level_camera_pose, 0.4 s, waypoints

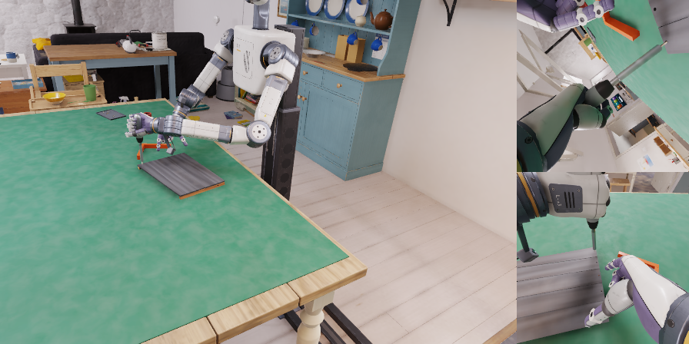R -331 665 1466, 25 84 -47, -96 17 -21, 71, tips 15 -12 123, 15 105 124, 7 43 74, -10 41 65, -21 39 60. L -498 562 1358, -95 11 -28, 27 -12 -95, 0, tips 35 -64 103, 20 -38 68, 5 -37 68, -10 -33 63, -22 -32 60. Base. Camera 733, 3 46 89, 100 -6 0
R417666617525584453404517479071t500500500i500500500m500500500r500500500l500500500 L376641589405511472527488405000t500500500i500500500m500500500r500500500l500500500 B500500500

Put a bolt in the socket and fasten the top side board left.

Rt500501500i500499500m500500499 Lt499498499i501492488m500492489r500491493l499490488
